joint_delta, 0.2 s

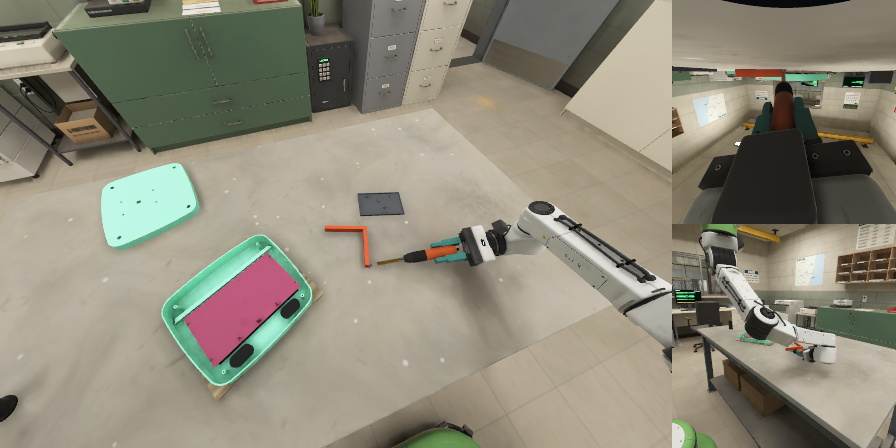R joints 96 53 -100 78 131 -80 66, 681 -185 818, 26 93 -27, -96 21 -18, 30. Torso joints 471. Base. Head -20 56. Camera 509 171 1379, 52 -19 -83, -34 -94 0

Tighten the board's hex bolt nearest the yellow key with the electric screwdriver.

R472498512482497486440471 B500500500
